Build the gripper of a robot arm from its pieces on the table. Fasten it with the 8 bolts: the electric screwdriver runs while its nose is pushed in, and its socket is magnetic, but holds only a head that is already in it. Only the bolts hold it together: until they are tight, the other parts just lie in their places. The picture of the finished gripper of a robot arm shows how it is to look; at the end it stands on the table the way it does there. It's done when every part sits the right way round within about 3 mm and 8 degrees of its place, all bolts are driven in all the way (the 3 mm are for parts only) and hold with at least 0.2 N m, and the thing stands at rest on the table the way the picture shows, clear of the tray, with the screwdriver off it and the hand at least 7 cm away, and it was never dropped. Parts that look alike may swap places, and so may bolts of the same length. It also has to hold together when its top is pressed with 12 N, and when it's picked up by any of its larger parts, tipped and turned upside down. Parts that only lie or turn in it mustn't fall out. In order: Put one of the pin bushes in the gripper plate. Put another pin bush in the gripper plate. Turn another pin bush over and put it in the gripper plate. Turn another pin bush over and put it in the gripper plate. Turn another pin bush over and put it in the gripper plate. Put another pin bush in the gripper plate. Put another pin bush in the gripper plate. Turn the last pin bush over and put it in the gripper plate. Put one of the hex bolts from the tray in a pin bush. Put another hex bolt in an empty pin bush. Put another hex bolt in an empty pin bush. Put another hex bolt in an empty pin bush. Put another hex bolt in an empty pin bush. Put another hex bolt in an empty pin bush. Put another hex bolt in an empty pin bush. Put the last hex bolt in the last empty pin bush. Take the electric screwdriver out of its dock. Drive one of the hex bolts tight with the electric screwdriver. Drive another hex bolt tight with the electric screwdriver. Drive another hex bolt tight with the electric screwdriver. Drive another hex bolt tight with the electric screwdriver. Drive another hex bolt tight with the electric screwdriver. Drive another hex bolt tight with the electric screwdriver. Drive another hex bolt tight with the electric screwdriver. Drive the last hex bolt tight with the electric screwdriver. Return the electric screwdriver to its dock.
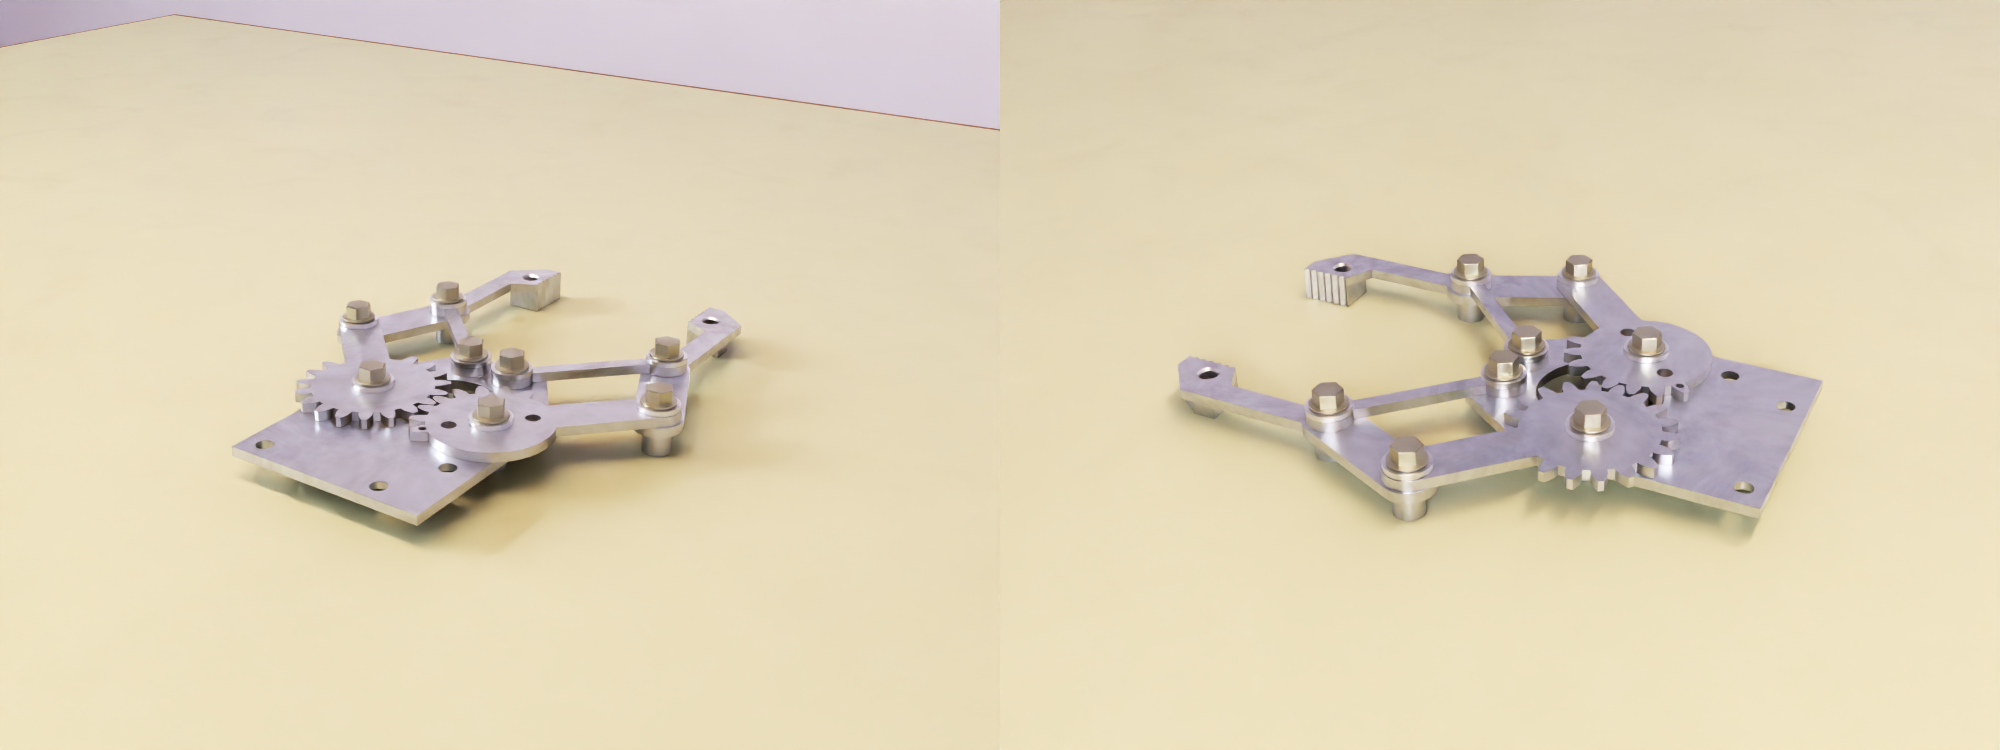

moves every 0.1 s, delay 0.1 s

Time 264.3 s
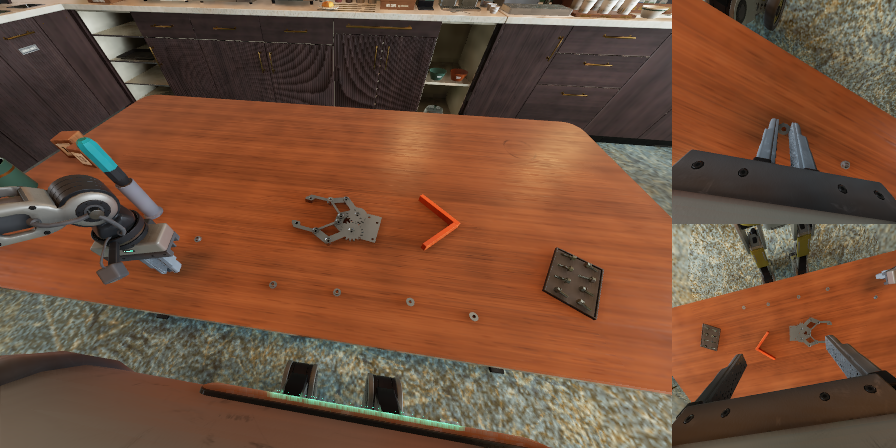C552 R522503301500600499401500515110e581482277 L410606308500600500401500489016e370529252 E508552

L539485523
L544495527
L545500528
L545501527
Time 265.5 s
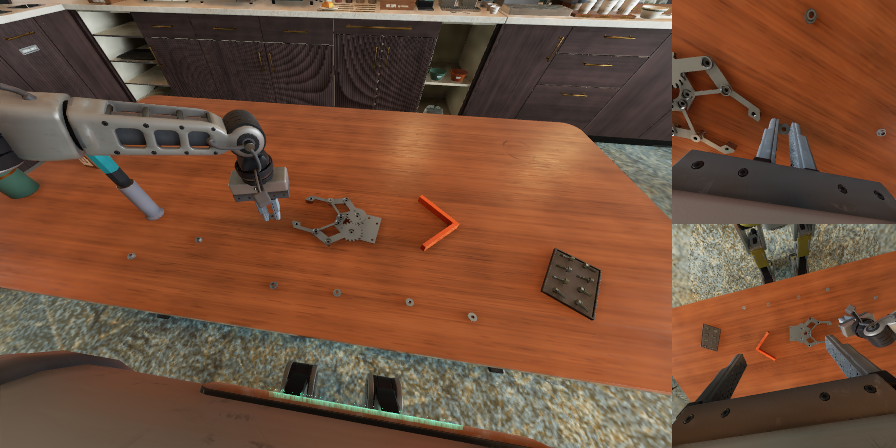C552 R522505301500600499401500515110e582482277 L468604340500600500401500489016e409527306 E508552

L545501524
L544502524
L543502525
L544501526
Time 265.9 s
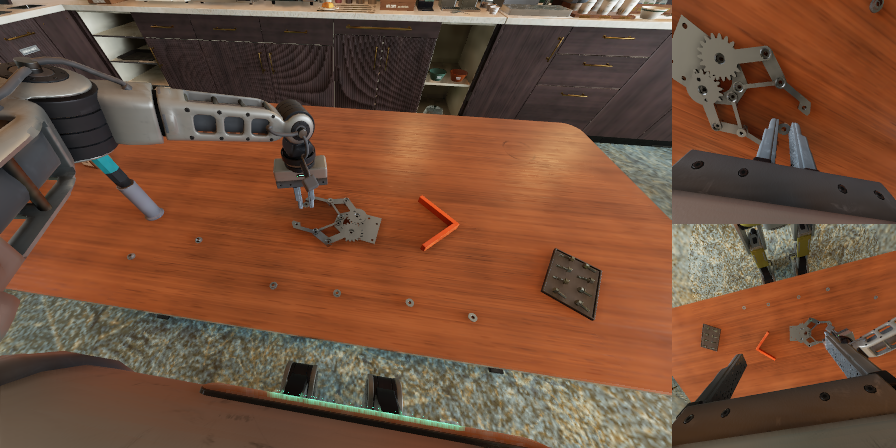C552 R522504301500600499401500515110e582482277 L485605350500600500401500489016e429530313 E508552

L544501526
L540505525
L533510520
L520514513
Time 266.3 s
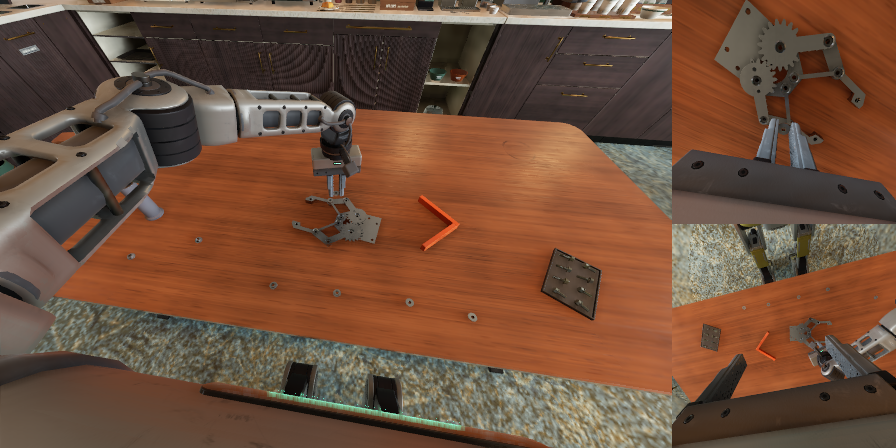C552 R522504301500600499401500515110e582482277 L505607361500600499401500488016e453535313 E508552

L509516507
L501514503
L499509501
L500506501
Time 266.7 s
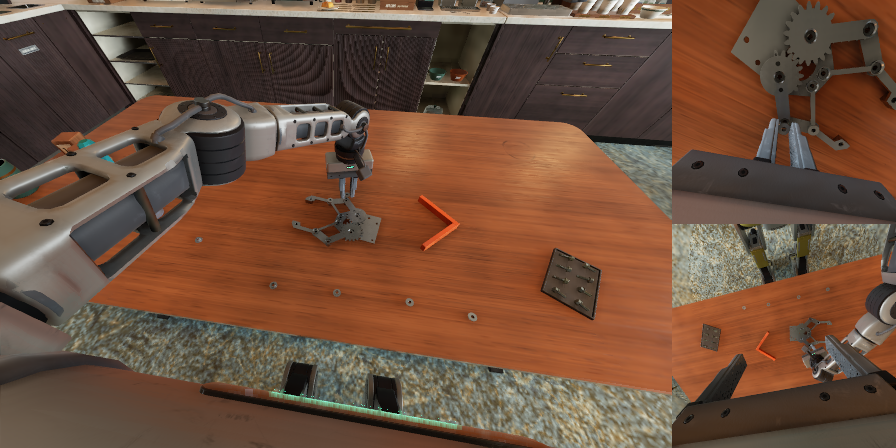C552 R522504301500600499401500515110e582482277 L507613362500600500401500488016e459539312 E508552

L501504501
hold
hold
hold
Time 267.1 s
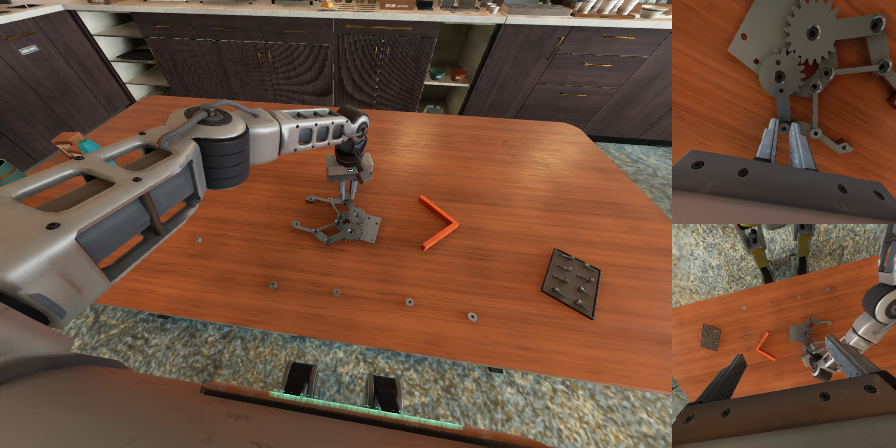C552 R522504301500600499401500515110e582482277 L507614363500600500401500489016e460540312 E508552

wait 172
L499502500
L498505499
L498505499
L499503500
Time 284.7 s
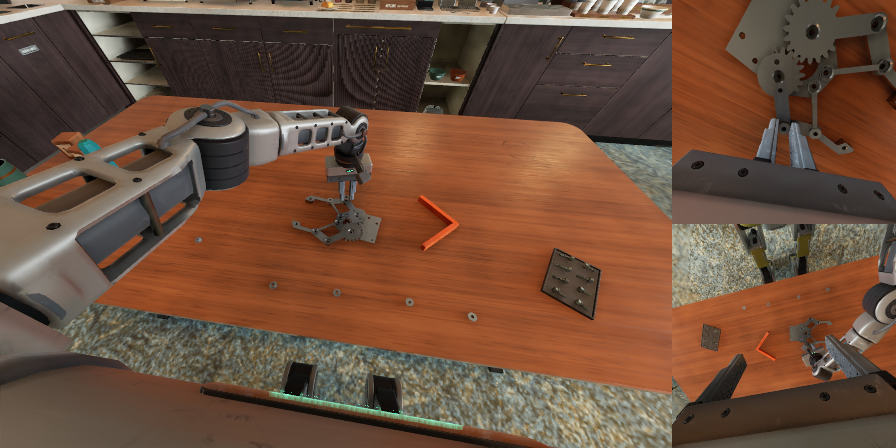C552 R522504301500600499401500515110e582482277 L507615362500600500401500488016e459541311 E508552

L500503500
L501503499
hold
hold
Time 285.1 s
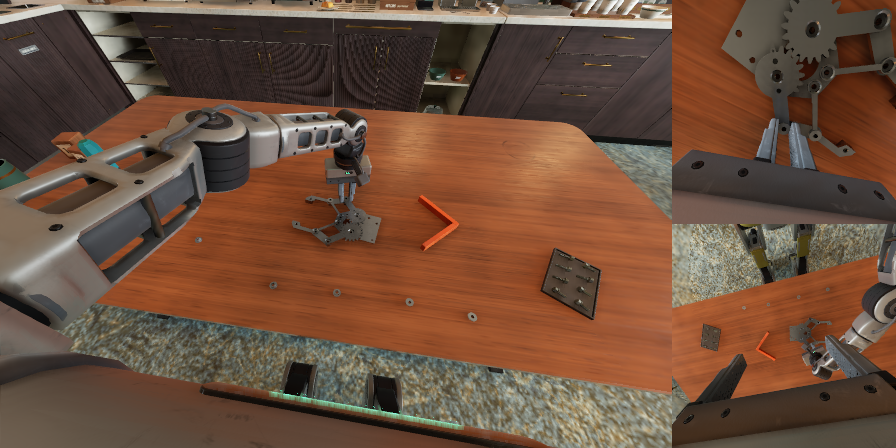C552 R522504301500600499401500515110e582482277 L507616363500600501401500489016e460541311 E508552

hold
hold
hold
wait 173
L501501500
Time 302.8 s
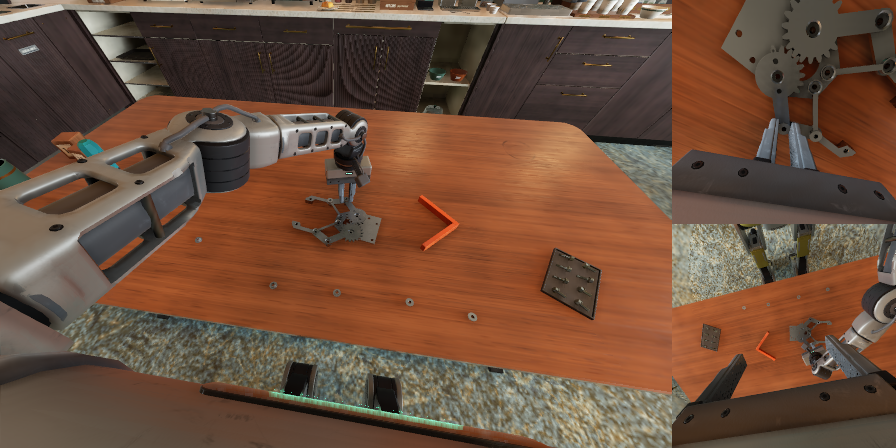C552 R522504301500600499401500515110e582482277 L507616362500600500401500489016e460541311 E508552

hold
L500501500500500500515
L500501500500500500507
hold
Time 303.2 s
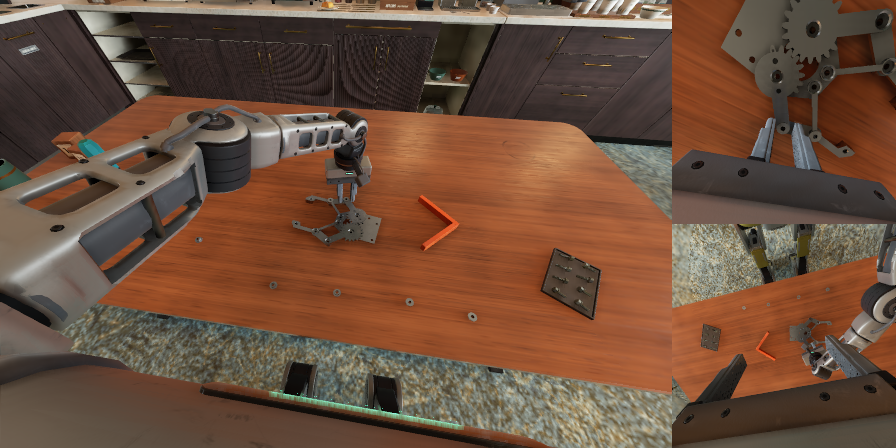C552 R522504301500600499401500515110e582482277 L507616362500600500401500488023e460541311 E508552

hold
L500499500
L500491500
L499481499500499500500
L498473491500496500500
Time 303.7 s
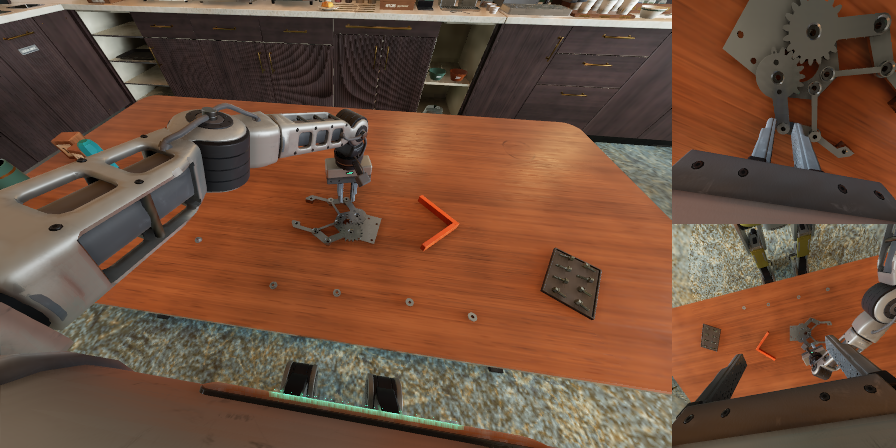C552 R522504301500600499401500515110e582482277 L507614362500600500401500488023e458539312 E508552

L498472480500493500500
L496483466500488500500
L495495454500483500500
L495500450499481500500e472488501
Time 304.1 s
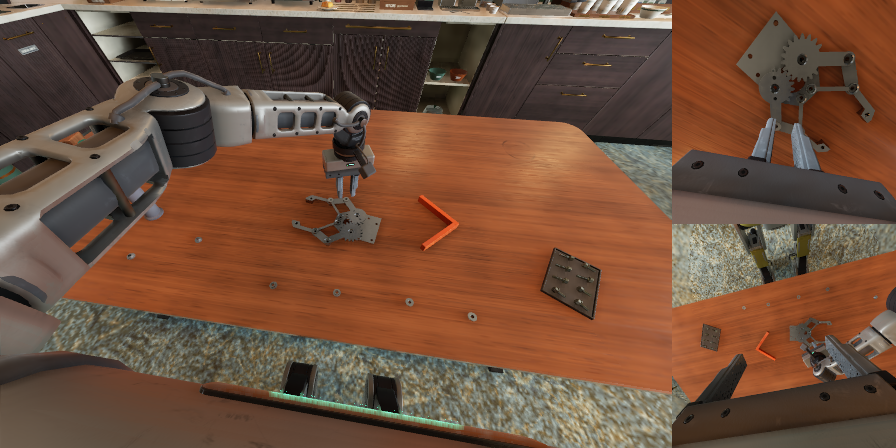C552 R522504301499600499401500515110e582482277 L505605351500600501403500474023e444531314 E508552

L496500450499481500500
L495500450499481500500
L494500450499481500500
L494501449499481500500
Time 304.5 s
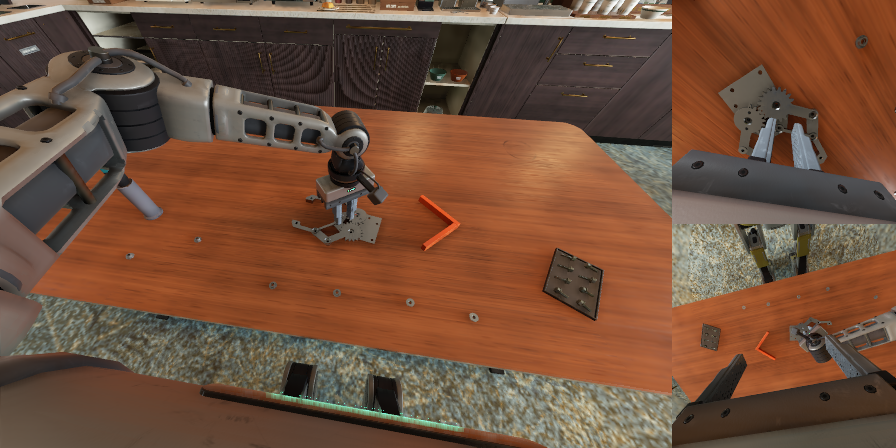C552 R522503301500600499401500515110e581482277 L503604327500600501416500445023e435526314 E508552

L495500450500482500500
L496501451500482500500
L496503452499482500500
L496507457499483500500
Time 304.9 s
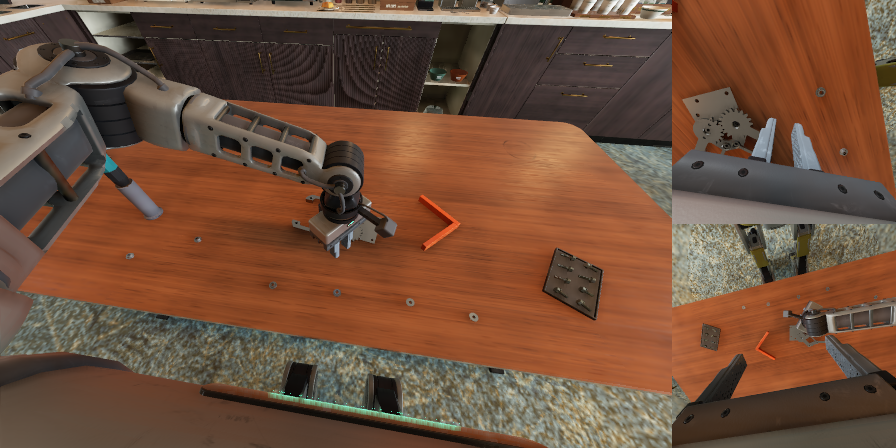C552 R522503301500600499401500515110e581482277 L501604308500600501432501427023e433526314 E508552

L497511466499487500500
L498514479499492500500
L499515491
L500512497500499500500e504504500
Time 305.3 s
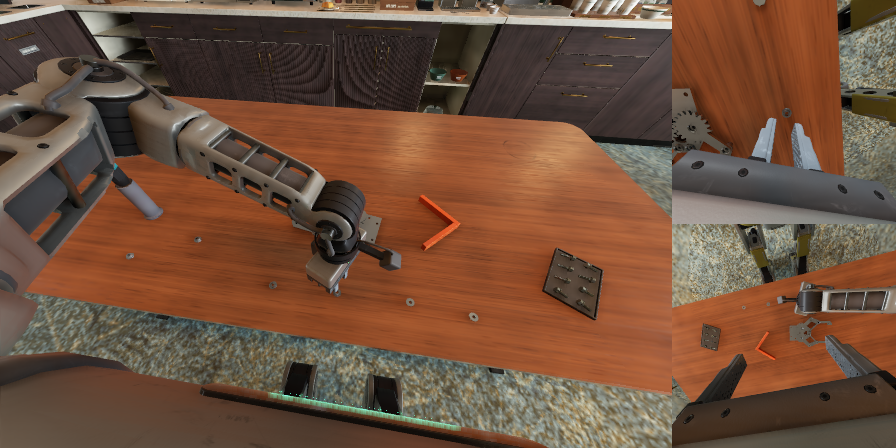C552 R522503301500600499401500515110e581482277 L500610295500600500445500417023e434530314 E508552

L500509499
L500506500
L500505500
hold
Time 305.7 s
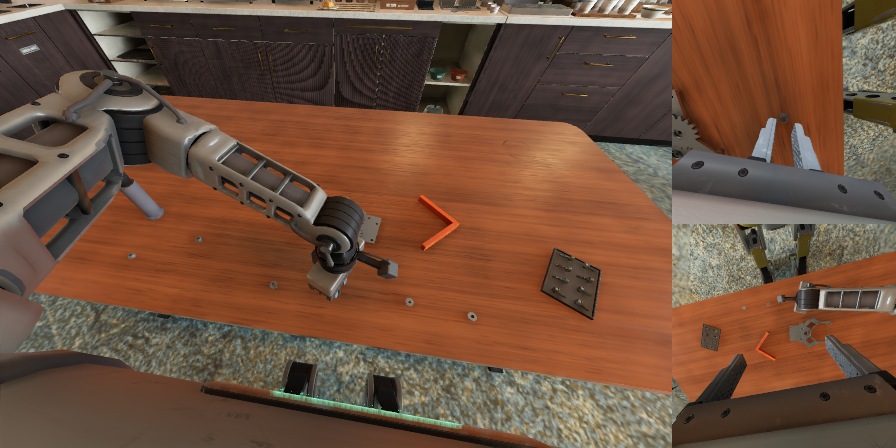C552 R522505301499600499401500515110e582482277 L500614295500600500445500417023e435532314 E508552

hold
L500500500
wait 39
L500500500500500500492
L500504500
L500511500
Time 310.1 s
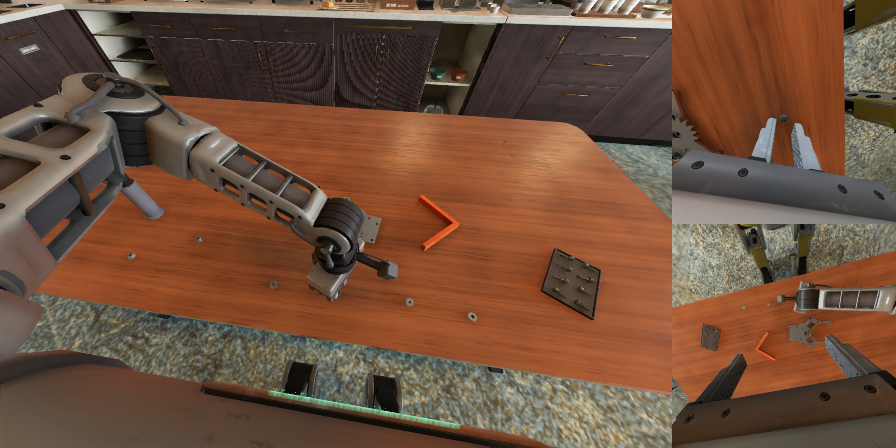C552 R522504301499600499401500515110e582482277 L500615295500600500445500417015e435533314 E508552

L500514500
L500511501
L500507501
L500504500
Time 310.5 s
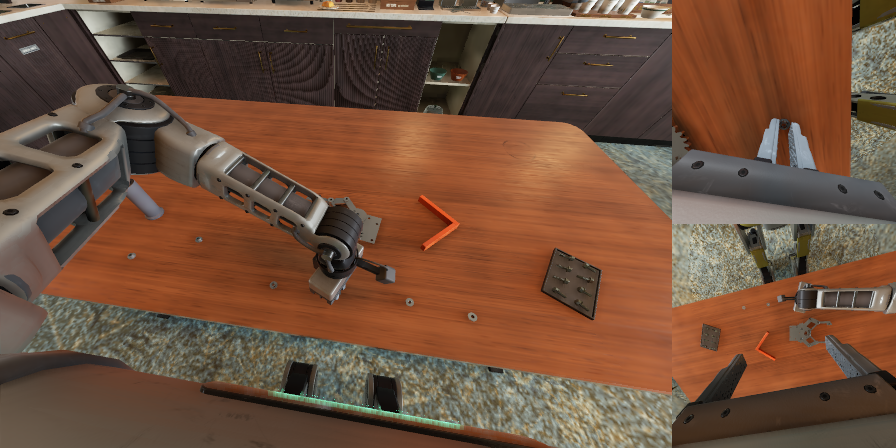C552 R522505301499600499401500515110e582482277 L500619295500600500445500417015e436536314 E508552

L500503499
hold
hold
L500500500500500500485
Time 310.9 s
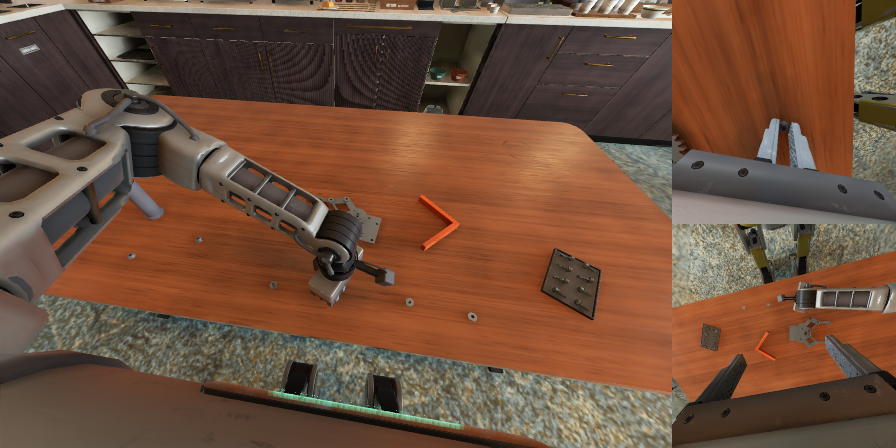C552 R522505301499600499401500515110e582482277 L500620295500600500445500417015e436536314 E508552

L500501500
hold
hold
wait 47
R500503499500501501460 L500497500
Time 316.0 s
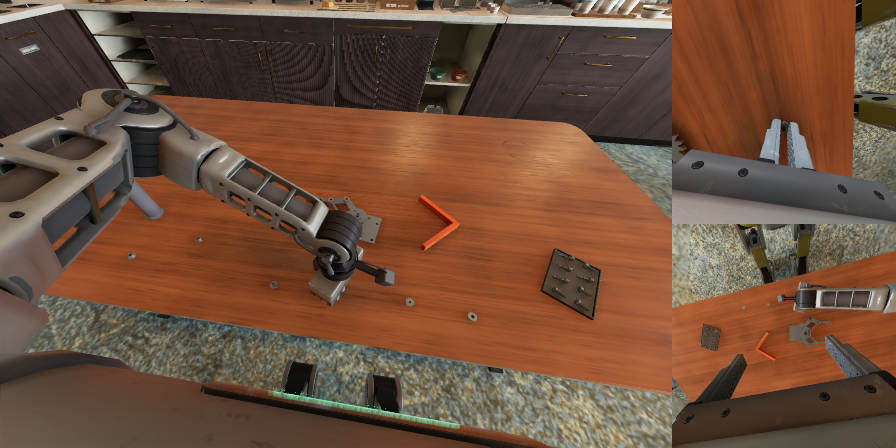C552 R522504301499600499401500515110e582482277 L500620295500600500445500417011e436536314 E508552

R501511496497504504460e510505496 L500488500
R503521493494507508460 L501476501500500499500
R504531490491511513460 L503463501498499496500
R503538488488514516463 L506457503496498491500
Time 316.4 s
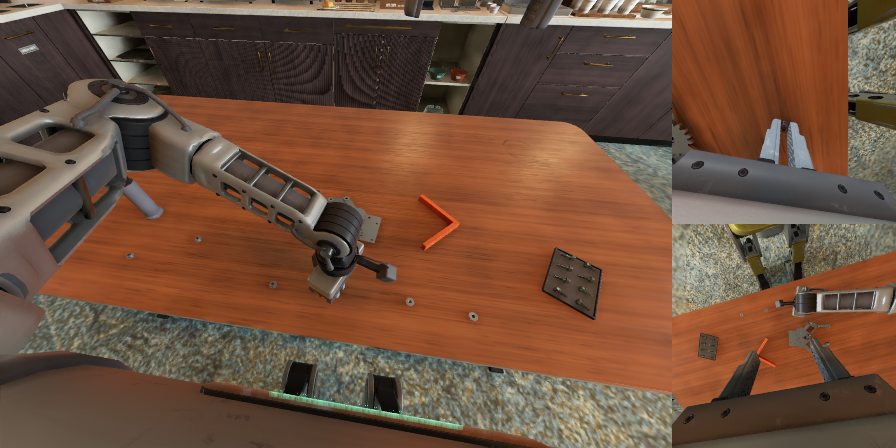C552 R523512298487599491404490525032e590488276 L500609295503600499445501416011e433530314 E508552

R503540487487516517500e539535492 L509459504494496484500e467484493
R503540489487516518500 L512464505492495479500
R504539490486515518500 L514470505491495476500
R504539492486515518500 L515475505490495475500
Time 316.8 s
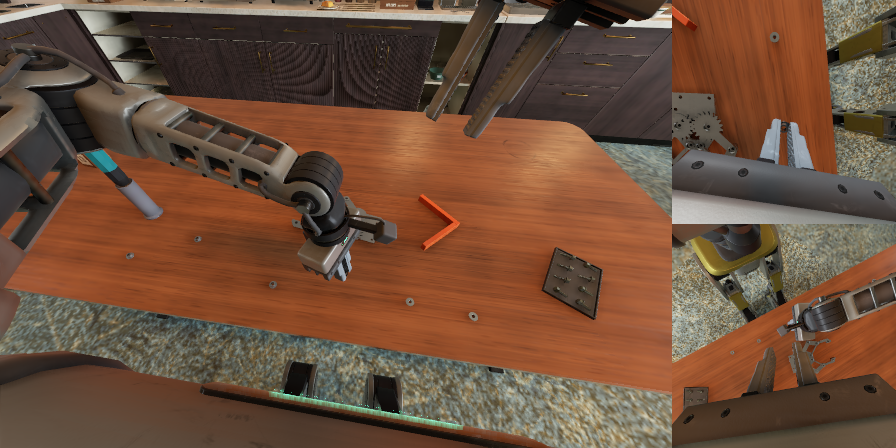C552 R524528294462590480416475548025e607504271 L504595297527596491451506413011e417527310 E508552

R504539494486516518500e531538475 L515479506490494475500
R504539496486516518500 L515483507491494475500
R504539498487515518500 L514487506491494475500
R503539501487515517500 L514491506490494475500
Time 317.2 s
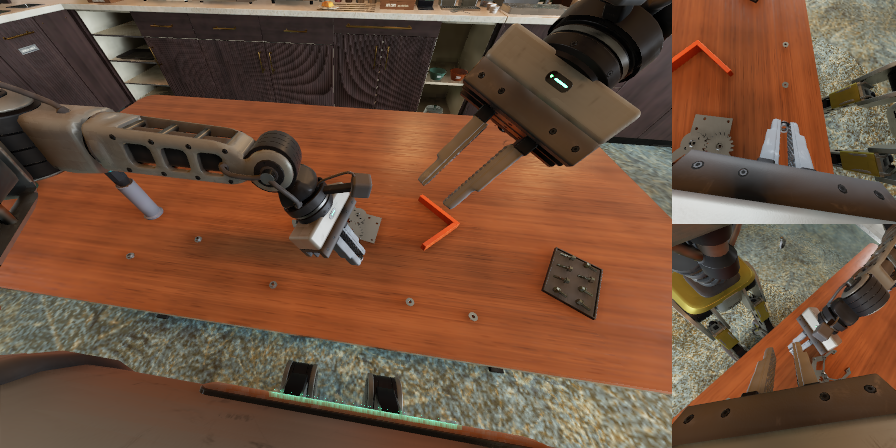C552 R526547291431568476442467574025e619522259 L511586299565574481463509408011e404536303 E508552

R502538504487516517500 L514496507491495475500
R501538508487516518500 L513501508491494475500
R500538511487516518500 L512505508491494475500
R500538514486516517500e502524488 L511508508491494475500
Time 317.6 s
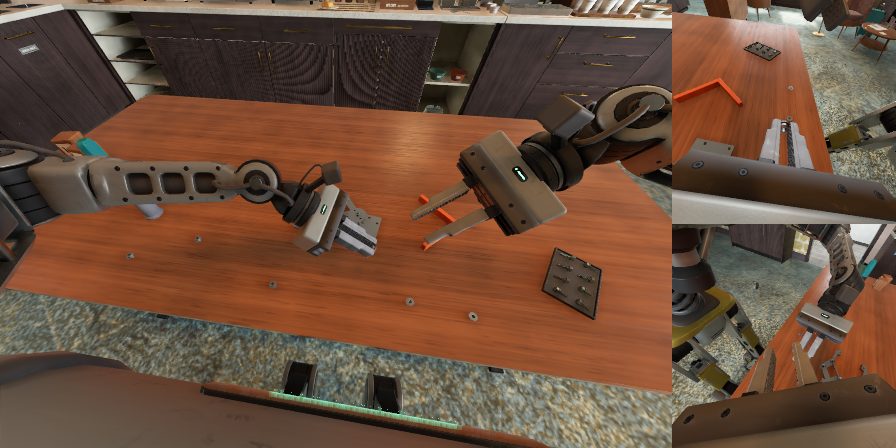C552 R526564294411542484470472591025e623535250 L517585303589541479474507404011e400552294 E508552

R501538515486515517500 L510510508492495476500
R502537516487515517500 L509509507493495479500
R501535517488515517500 L507507505494496484500
R501532515489514515500 L504506503496497488500
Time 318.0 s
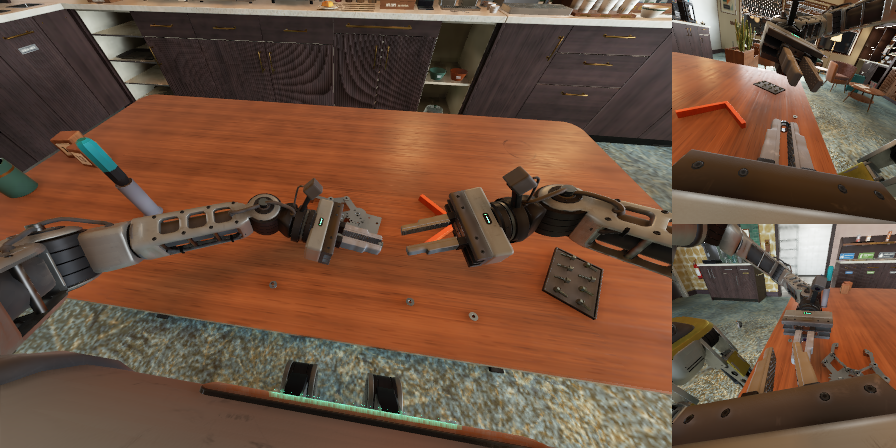C552 R527580301401515500498487599025e622547247 L521589306598510483483502401011e403572282 E508552

R501526512491511512500 L503504503497498492500
R501518509494508508500 L502502502498499495500
R501511506496505505500 L502501501499499497500
R501507503497503504500 L501502500499499498500
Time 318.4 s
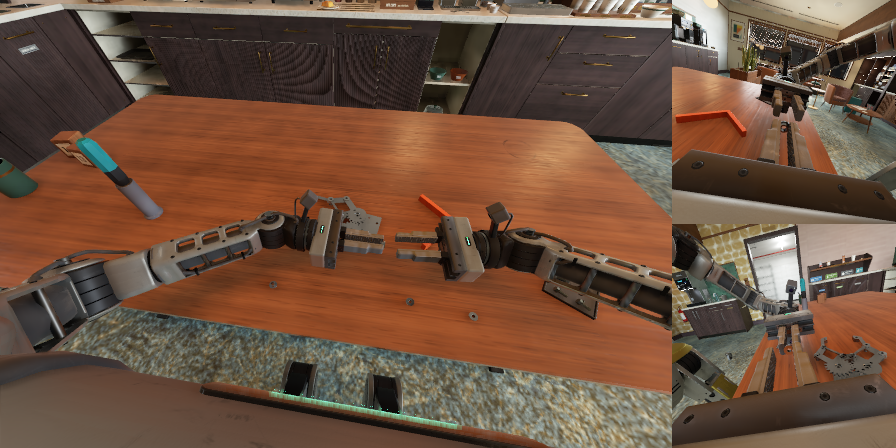C552 R527588305401503511511497599025e619555246 L522590307599501485485500401011e406578278 E508552

R501504502498502503500
R501503502499502501500
hold
R500501500
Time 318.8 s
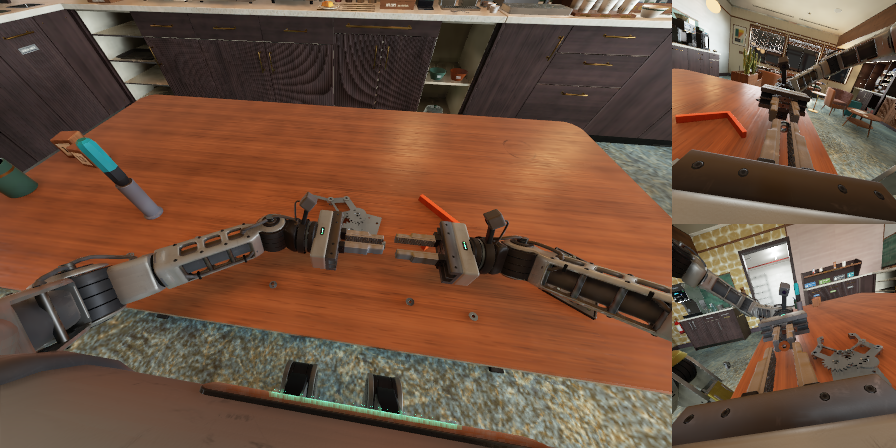C552 R528590306401500515515500599025e618557245 L522590307599500486486500401011e406579278 E508552

hold
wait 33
R497500500500500500503
R491500500
R487500501500500500496e496502507
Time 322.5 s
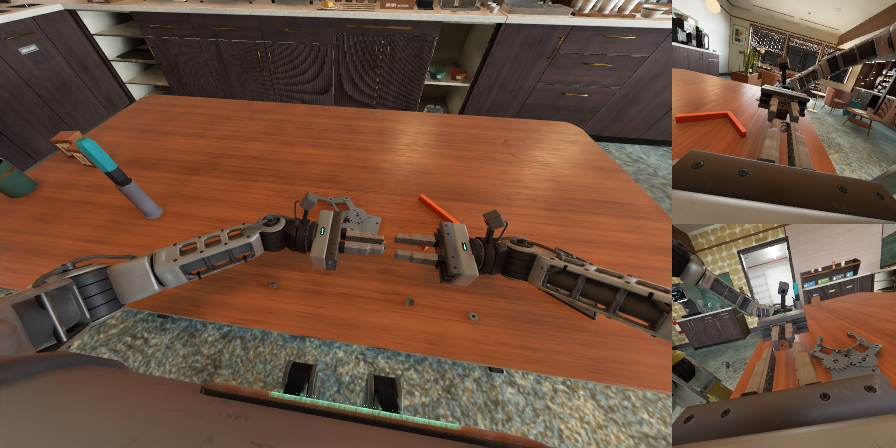C552 R526590306401500515515500599028e618557246 L522590307599500486486500401011e406579278 E508552

R488500501
R492500501
R496501501
hold
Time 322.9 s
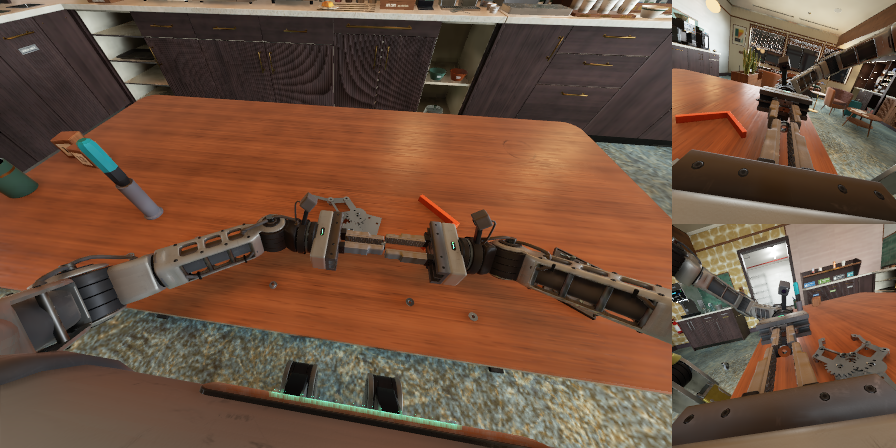C552 R522590307401500515515500599024e617558248 L522590307599500486486500401011e407579278 E508552

R499500500
R499500500
R499500500
R499500500500500501477
hold
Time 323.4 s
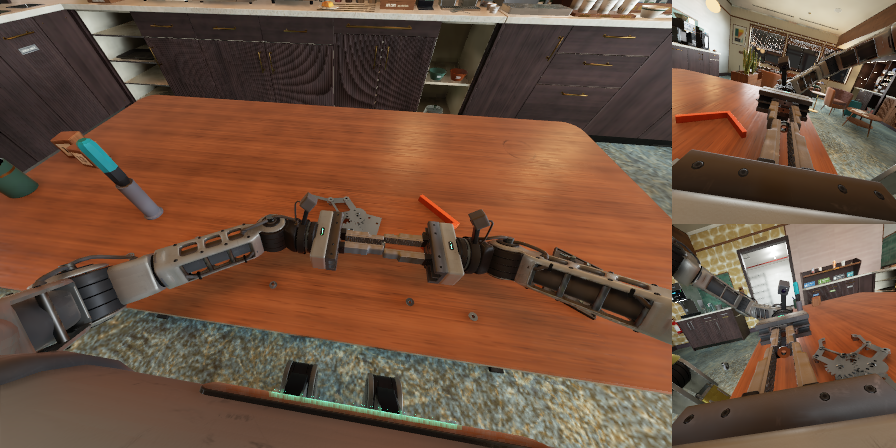C552 R522590307401500515515500599021e616559248 L522590307599500486486500401011e406579278 E508552

R499500500500500500500
hold
hold
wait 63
L501500500500500500515
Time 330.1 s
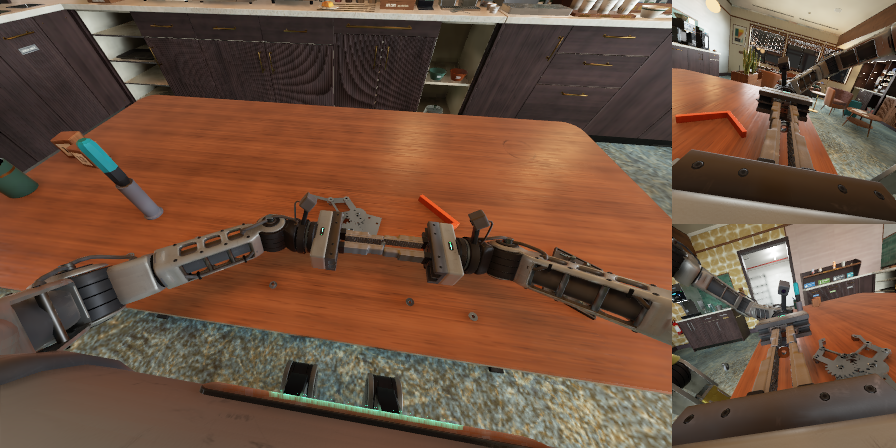C552 R522590307401500515515500599016e616559248 L522590307599500486486500401012e406579278 E508552

L501500500500500500511
hold
L494500501
L484500502
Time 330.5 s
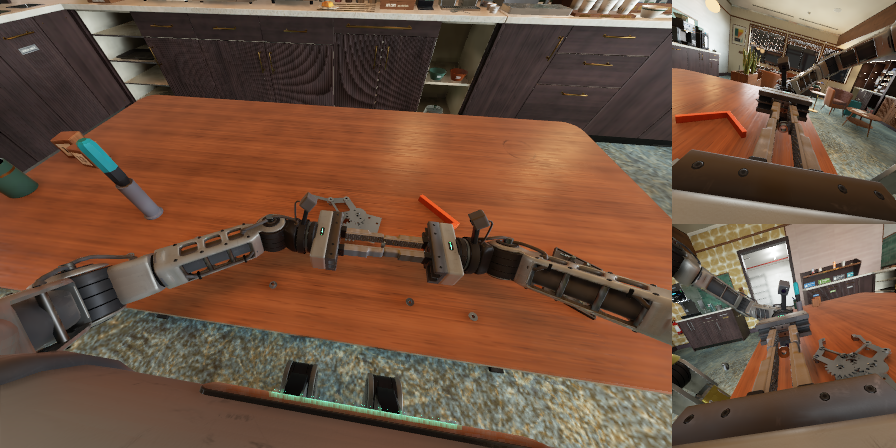C552 R522590307401500514514500599016e616559248 L521590307599500486486500401022e406578277 E508552

R500500500 L471501505501501502500
L459502508502502505500
R506500502500499498500 L452505510505503511505
R513499505501498496500 L449508510507504518500
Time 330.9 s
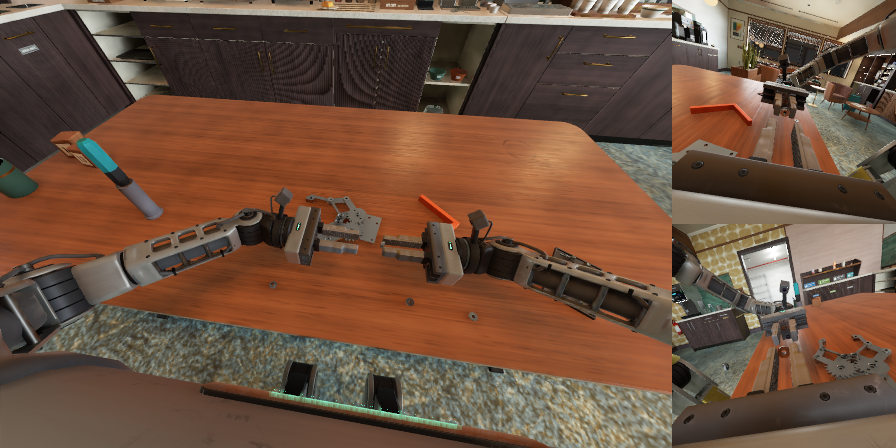C552 R523590307401501514514500599016e617558248 L505592310598509484483502401027e395571275 E508552

R515496516503496490500 L448511510508505522497
R513492530505492482500 L446512510508505523500e476459502
R510489540507490477500 L445511511509506524500
R510489543508489475500 L445509512509506524500
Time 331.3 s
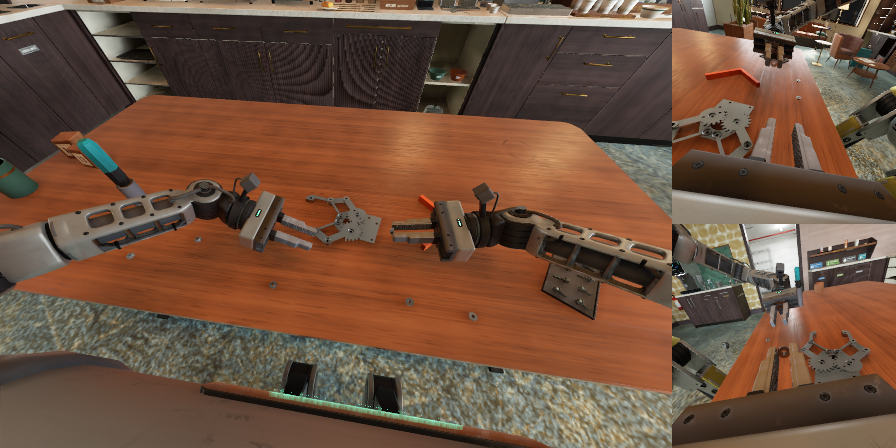C552 R528588318403523504502491600016e616549258 L481597315588544480474508404024e384554276 E508552

R509491541508489475500 L445508511509506524500
R507494538508489475500e478468540 L444508510508505524500
R501499532508489475500 L444508511508505524500
R495503527508490474500 L444509511509506524500
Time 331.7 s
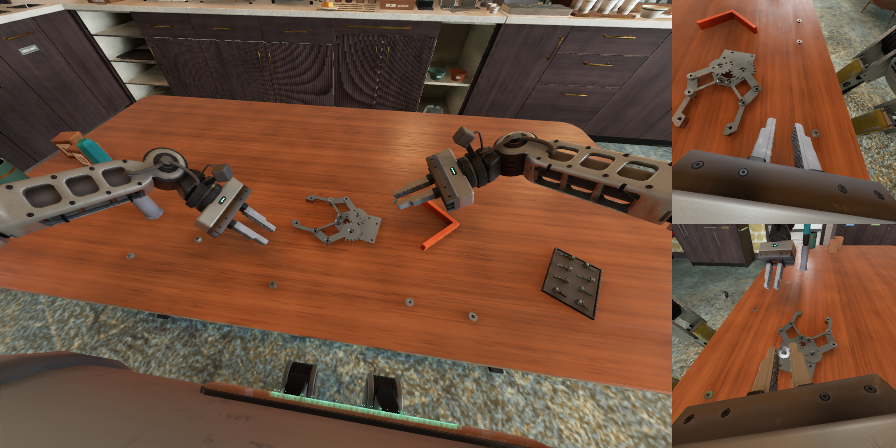C552 R531585336421561493477482596016e607536275 L454600320561577483462509408024e379544273 E508552

R488508521508490474500 L444509511509506524500
R482511516508489475500 L444508512509506524500
R475515510508489475500 L443507513509506524500
R470519505508489475500 L443506514509506524500
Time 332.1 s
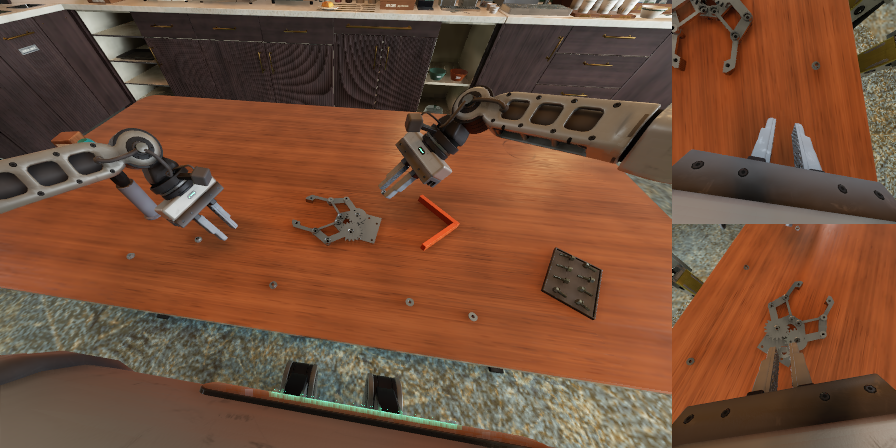C552 R522591342452587491455485588016e591527289 L429604326528596491451506413024e377539270 E508552

R466523501508489475500e447483523 L445507514508505523500
R462525498508489475500 L450510513507504520500
R462526498507490477500 L463513509506504515500
R466525500507491479500 L480516504503502509500
